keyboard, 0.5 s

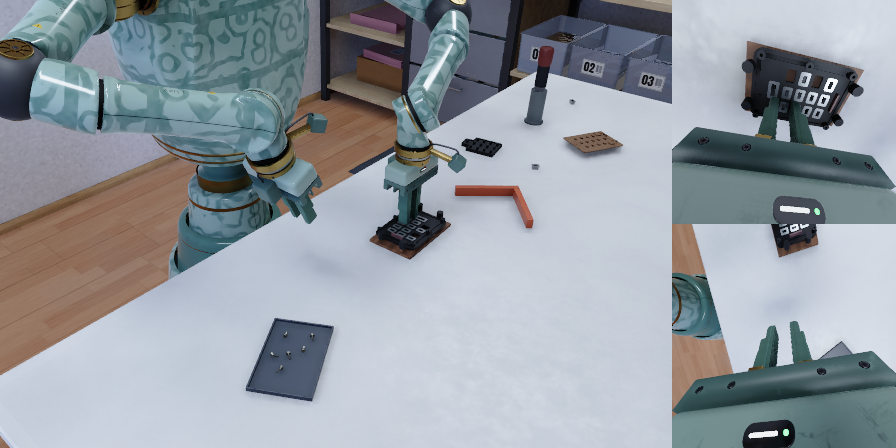R -53 545 854, 28 91 31, 75 0 -67, 18. L 139 657 1021, 0 100 0, -64 0 -76, 16. Base. Camera 1446, 0 55 83, 100 0 0

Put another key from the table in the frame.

L> r26
